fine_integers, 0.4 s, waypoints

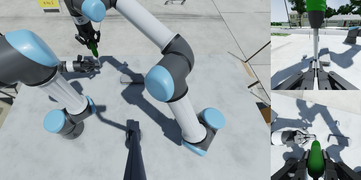R 465 241 344, 1 0 -100, 22 -98 0, 31. L 462 264 164, 20 -96 -19, -98 -20 0, 2. Camera -96 -1 845, 46 -1 -89, -2 -100 0
46539,24088,34401,31205,3510,126,3140,46190,26366,16397,15120,-12358,12428,204

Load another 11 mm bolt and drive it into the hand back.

46545,24137,34498,29811,9982,122,2143,46199,26315,16464,15103,-12344,12440,27
